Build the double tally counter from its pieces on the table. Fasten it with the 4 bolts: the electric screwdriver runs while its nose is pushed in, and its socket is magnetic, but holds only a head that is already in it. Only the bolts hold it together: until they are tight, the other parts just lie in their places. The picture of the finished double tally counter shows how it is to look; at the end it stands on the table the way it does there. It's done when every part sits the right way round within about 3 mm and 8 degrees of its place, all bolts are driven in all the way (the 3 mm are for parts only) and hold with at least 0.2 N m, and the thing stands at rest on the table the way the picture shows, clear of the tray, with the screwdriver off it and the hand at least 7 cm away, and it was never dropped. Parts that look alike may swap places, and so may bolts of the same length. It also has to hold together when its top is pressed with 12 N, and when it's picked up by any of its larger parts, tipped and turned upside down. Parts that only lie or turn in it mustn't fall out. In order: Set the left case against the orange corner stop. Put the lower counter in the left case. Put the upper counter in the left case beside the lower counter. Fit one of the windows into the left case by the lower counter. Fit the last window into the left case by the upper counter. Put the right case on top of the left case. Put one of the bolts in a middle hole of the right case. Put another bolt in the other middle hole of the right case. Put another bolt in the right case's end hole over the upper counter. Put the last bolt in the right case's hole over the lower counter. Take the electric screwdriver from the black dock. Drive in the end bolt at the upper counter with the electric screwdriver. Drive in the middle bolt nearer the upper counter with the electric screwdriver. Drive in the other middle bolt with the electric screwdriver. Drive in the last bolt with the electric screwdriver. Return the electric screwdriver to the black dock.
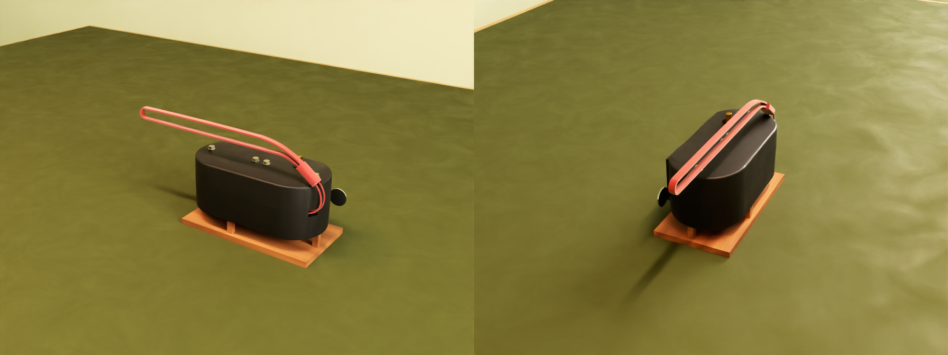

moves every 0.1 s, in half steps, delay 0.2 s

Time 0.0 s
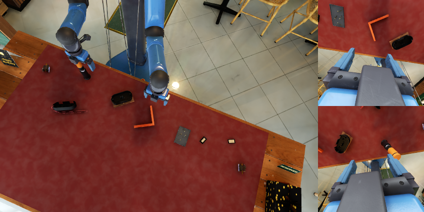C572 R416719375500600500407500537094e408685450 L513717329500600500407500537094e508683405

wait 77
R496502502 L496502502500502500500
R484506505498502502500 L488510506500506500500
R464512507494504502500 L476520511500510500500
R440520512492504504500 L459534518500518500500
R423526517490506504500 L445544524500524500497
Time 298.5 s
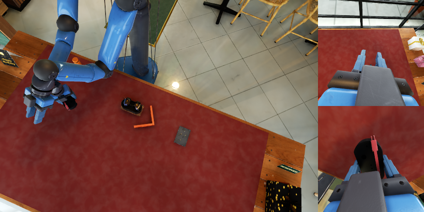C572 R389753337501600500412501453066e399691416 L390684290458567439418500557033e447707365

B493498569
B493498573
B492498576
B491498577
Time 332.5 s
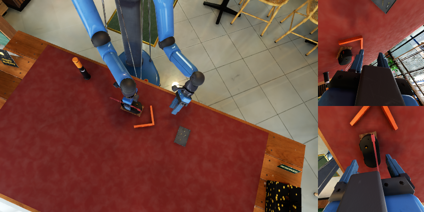C572 R478755338500600500465500406084e437703406 L538745323453571447516448416043e528721422

L511538515509482529500
L511538515510482527500
L511538515510480527504
L511538515510480527500
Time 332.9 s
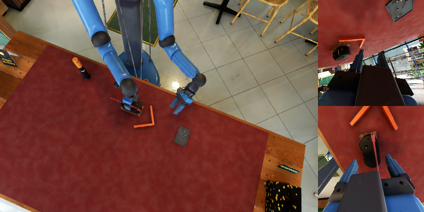C572 R478755338500600500465500406084e437703406 L541753326446564445539460417043e528722425

L511538515510482527500
L511540515508482529497
L511542515508482529500
L511540515510482527500
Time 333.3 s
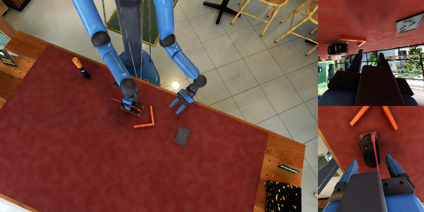C572 R478755338500600500465500406084e437703406 L543762329442556441557477421047e529722427

L511534513508482525507
L508524510506488518500
L504514507504492509500
L501506502503496505500
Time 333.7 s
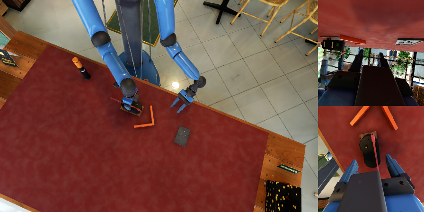C572 R478755338499600500465500406084e437703406 L546771332439547436571495430044e530722428

hold
hold
hold
hold
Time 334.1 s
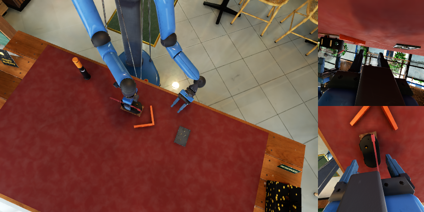C572 R478755338499600500465500406084e437703406 L546773333439545435573501432044e531722428

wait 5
B500501499
B501507495
B502517488
B504527481
B506537474
B508545468
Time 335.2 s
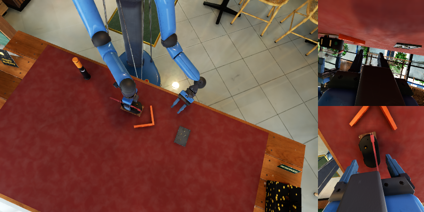C572 R478755337500600500463500407084e440703406 L546772331438546436572500431044e533722426

B508550465
B509552463
B509553461
B509551462
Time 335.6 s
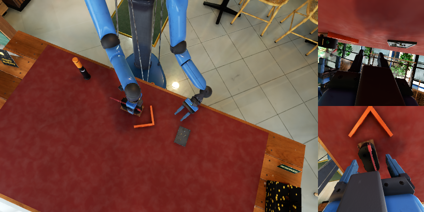C572 R485755330500600500454500411084e452703403 L552773318432545442565501424044e547722415

B508547466
B506540471
B505532477
B503522484
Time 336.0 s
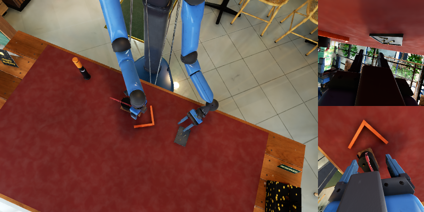C572 R491755322499600500445500417084e466703398 L556773302426545450556501417044e562722399

B501511492
hold
hold
hold
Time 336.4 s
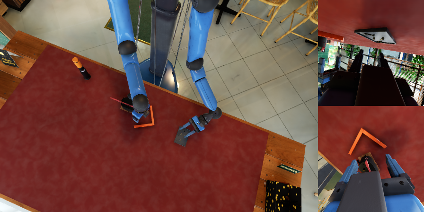C572 R493756318499600501440500420084e473703395 L558773295424545454552501415044e568722391

hold
hold
hold
hold
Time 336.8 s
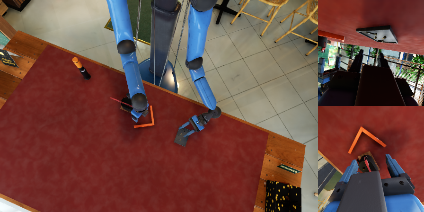C572 R492755319500600500440500420084e472703395 L557772296424546454552500415044e568722391

hold
hold
hold
hold
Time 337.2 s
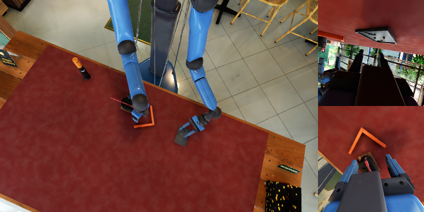C572 R493755319500600501440500420084e472703395 L557773295424545454552501415044e568722391

hold
hold
hold
hold
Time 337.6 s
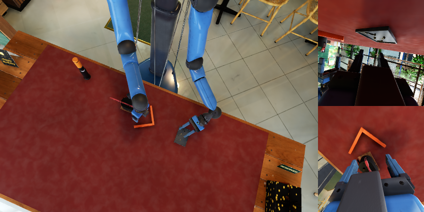C572 R493755318500600501440500420084e472703395 L557773295424546454552501415044e568722391

hold
hold
hold
hold
hold
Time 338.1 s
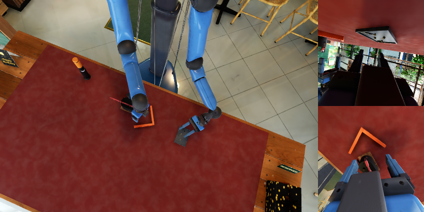C572 R493755319500600500440500420084e472703395 L557773295424546454552501415044e568722391

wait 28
L500500500500500500492
L500502500
L500506498500498500474
L498510496
L498514496500498500467
L498516498
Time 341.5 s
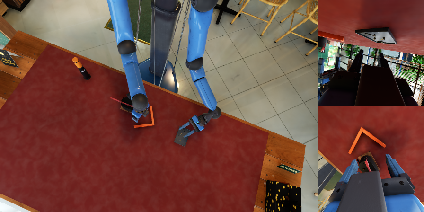C572 R493755319500600500440500420084e472703395 L557773295424546453553501415044e568722391

L498516500500498500500
L500514500
L502512500
L502512500
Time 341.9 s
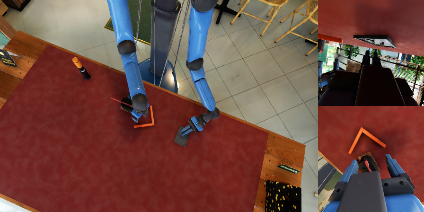C572 R493755319500600500440500420084e472703395 L557777295425545453554501416011e569722390

L500514502
L500514500
L500512500
L500512500
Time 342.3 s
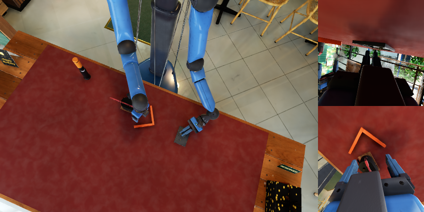C572 R493755319500600500440500420084e472703395 L557780295425545452554501416011e569721389

L500510500
L500508500
hold
hold
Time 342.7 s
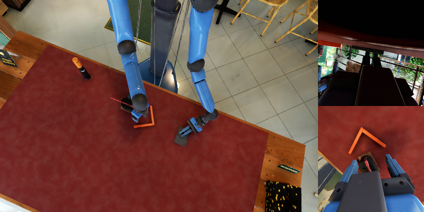C572 R493755319500600500440500420084e472703395 L557783294425545452554501416011e570721387

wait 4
L498502500500500500489
hold
hold
hold
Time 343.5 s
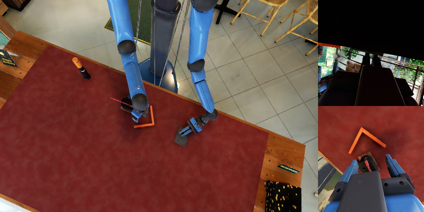C572 R493755319500600500440500420084e472703395 L557783294425545452554500416009e570721387

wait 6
L500500502
hold
L500492500
L502484500
L502474500
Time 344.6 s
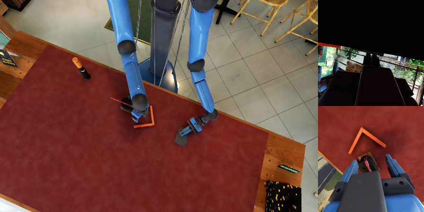C572 R493755319500600501440500420084e472703395 L557783295425545452554501416006e570721387

L500470500
L500472500
L500480500
L500488500
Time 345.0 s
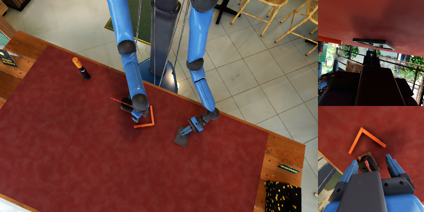C572 R493755319500600500440500420084e472703395 L557777295425546452554501416006e569721390

hold
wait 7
R498498500
R488496502498504500500 L494498504498504496500
R476490505494510498500 L486496509494508492500
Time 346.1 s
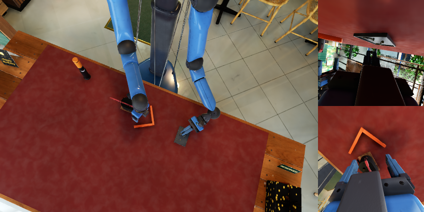C572 R493755319500600500440500420084e472703395 L557775295425545452554501416006e568722391

R456484508488518498500 L477494515490514488500
R440478510484524499500 L469490521487520486500
R430476513484526497500 L463490526487524482500
R426474511482528497500 L461492526485526481500
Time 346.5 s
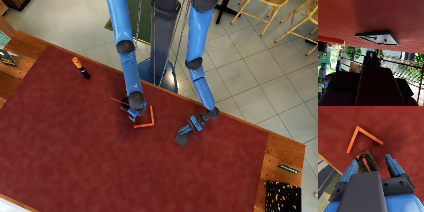C572 R488753319500600495434497425084e469707399 L554775296424547455548494413006e567722392

R424472509482530497500 L463492524485526483500
R424472509482530497500 L465490521485526483500
R424472511482528497500 L465490523485526481500
R422472513482528499500 L465490523485526481500
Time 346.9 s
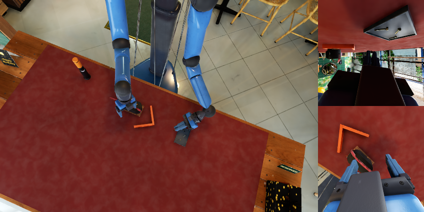C572 R471747322500598482420489442084e462714408 L546773302424554464529478407006e564723396

R422472513482530499500 L463490524485526483500
R424474513482530497500 L463492524485524483500
R426474513482530497500 L465492523485524483500
R428472511482530497500 L465490523485526483500
